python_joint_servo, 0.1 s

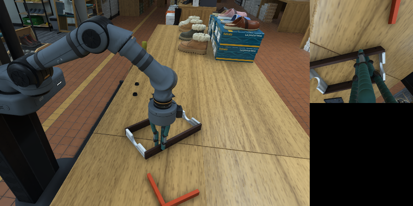R joints 25 -27 55 76 -15 57 3, 656 -58 34, 0 0 -100, -28 -96 0, 17. Torso joints 703. Base. Camera 700 -599 610, -11 82 -57, 99 15 2
arm.servo_j([0.443, -0.466, 0.961, 1.331, -0.269, 0.990, 0.045])
arm.gripper.move(0.017)
torso.move(0.703)
base.move(0.000, 0.000, 0.000)

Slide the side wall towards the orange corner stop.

arm.servo_j([0.447, -0.468, 0.962, 1.333, -0.268, 0.986, 0.018])
arm.gripper.move(0.000)
